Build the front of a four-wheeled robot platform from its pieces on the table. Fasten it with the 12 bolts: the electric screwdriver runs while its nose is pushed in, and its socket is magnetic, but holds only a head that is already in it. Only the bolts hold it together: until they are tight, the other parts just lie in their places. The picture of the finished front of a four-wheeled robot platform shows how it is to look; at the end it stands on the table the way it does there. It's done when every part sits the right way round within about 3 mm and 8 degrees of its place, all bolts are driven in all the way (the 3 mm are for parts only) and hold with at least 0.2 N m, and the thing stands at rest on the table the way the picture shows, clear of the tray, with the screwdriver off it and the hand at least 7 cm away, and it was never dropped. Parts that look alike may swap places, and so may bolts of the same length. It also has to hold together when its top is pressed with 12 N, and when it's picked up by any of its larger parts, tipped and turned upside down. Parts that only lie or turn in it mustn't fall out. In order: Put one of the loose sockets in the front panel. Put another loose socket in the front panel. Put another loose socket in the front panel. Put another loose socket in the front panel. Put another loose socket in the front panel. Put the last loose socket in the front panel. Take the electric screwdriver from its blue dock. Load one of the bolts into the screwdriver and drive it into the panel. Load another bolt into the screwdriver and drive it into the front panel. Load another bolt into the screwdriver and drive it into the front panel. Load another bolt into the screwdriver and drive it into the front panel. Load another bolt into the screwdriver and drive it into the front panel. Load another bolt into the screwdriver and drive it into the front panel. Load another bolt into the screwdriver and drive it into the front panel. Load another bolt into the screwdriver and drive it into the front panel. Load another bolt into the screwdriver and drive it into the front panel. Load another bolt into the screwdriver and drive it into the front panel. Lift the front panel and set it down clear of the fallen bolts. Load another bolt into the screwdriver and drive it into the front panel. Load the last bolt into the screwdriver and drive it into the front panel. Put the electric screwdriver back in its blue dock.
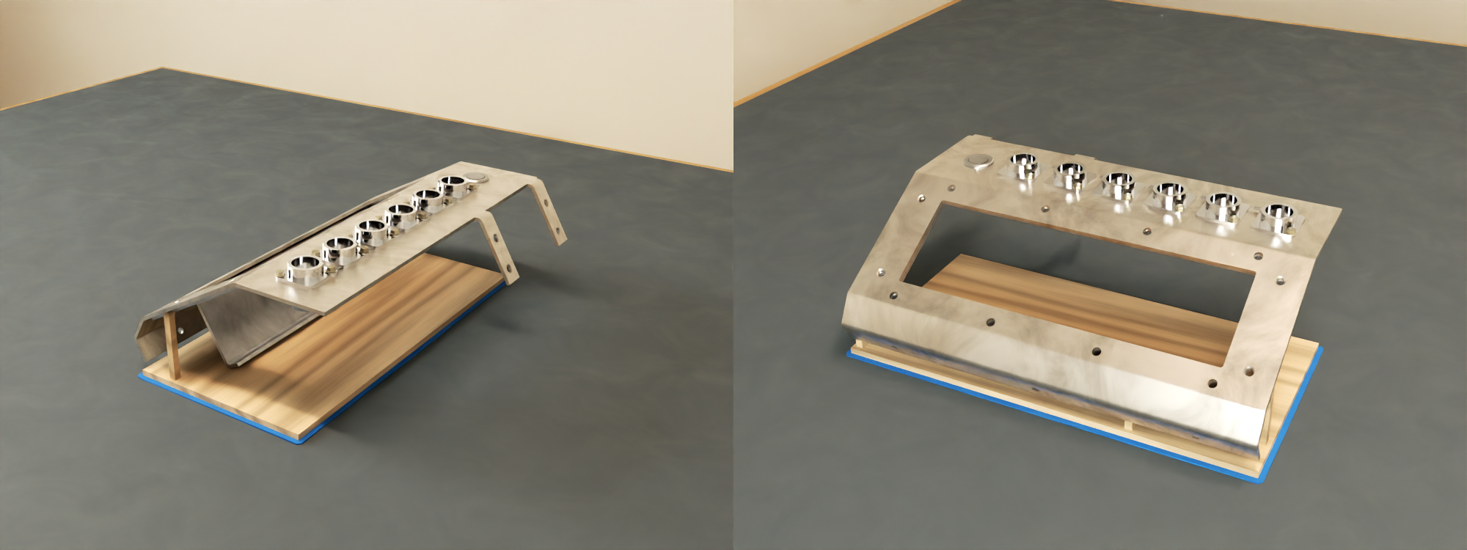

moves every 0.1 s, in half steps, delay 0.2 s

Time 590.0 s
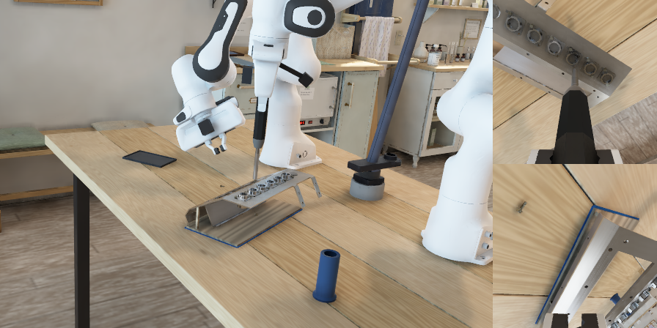C518 R493619638545580460587450498009e527485703 L515570574499600501495501400028e630483572

R513520495491424546500
R511520494493422546500
R513520495496420543500
R513518495499420540500
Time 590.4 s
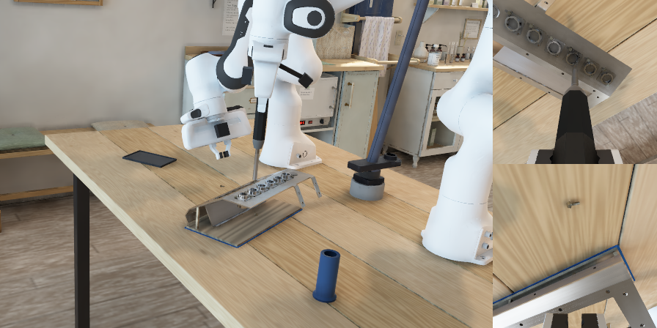C518 R495623637530592473581490558009e529485701 L515570574499600501495501400028e630483572

R511518494503418535500
R511518494506418532500
R513518495508416529500
R511522497511420526500
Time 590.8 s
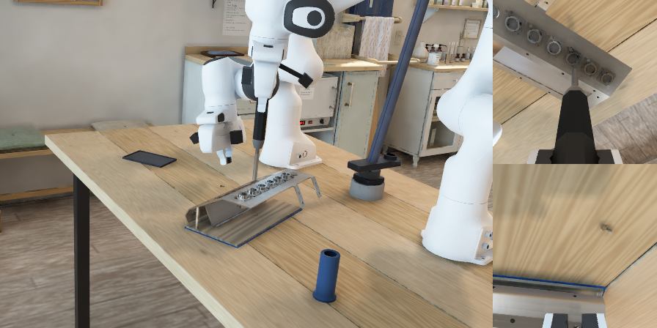C518 R497626636516598485540507591009e529486698 L515570574499600501495501400028e630483572

R508540497509438519500
R506556497506462511500
R503554500504482504500
R499540501
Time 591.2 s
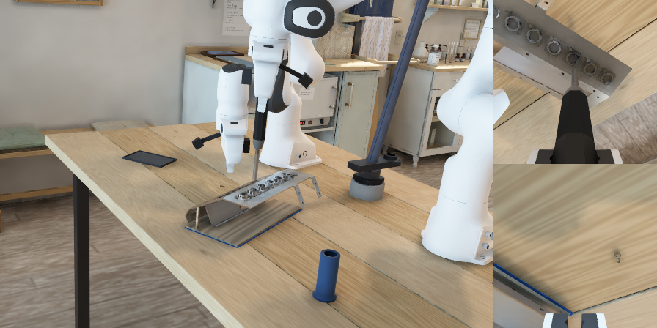C518 R500631634502600498484503599009e525488694 L515570574499600501495501400028e630483572

R499522501
L500498500
hold
hold
